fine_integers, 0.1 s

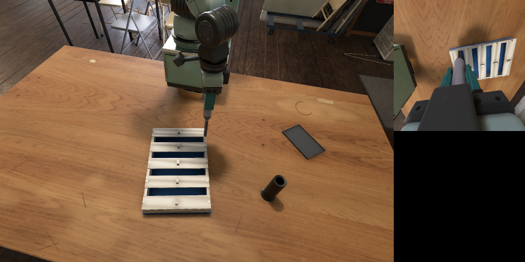R 332 105 230, 0 1 -100, 97 25 1, 30. Camera 777 154 651, -61 -11 -79, -22 97 4
33180,10548,22965,19270,24805,117,3034

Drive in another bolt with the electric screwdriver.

31232,10122,22865,19287,24819,87,0
